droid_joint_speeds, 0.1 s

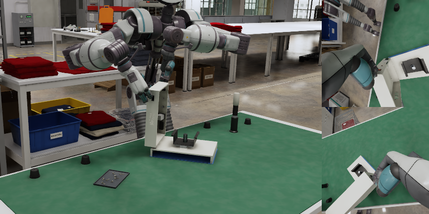R joints 68 66 -36 82 97 -85 39, 694 -478 298, -35 66 -66, 81 -14 -56, 0, tips 29 55 100, 26 61 154, 8 55 93. L joints 103 3 -83 99 87 -84 -119, 549 -305 309, 44 -53 -72, 70 -30 65, 0, tips 29 -55 100, 25 -67 156, 8 -54 93. Torso joints 499. Base. Camera 2186 -1366 715, -81 52 -26, 53 85 3

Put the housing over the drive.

[0.03, -0.10, -0.03, -0.06, -0.06, 0.01, 0.03, 1.00, 0.000, 0.000, 0.000, 0.000, 0.000, 0.000, 0.000, 0.000, 0.000, -0.03, 0.07, 0.00, -0.03, 0.03, -0.01, -0.12, 1.00, 0.000, 0.000, 0.000, 0.000, 0.000, 0.000, 0.000, 0.000, 0.000, 0.000, 0.000, 0.000, 0.00]
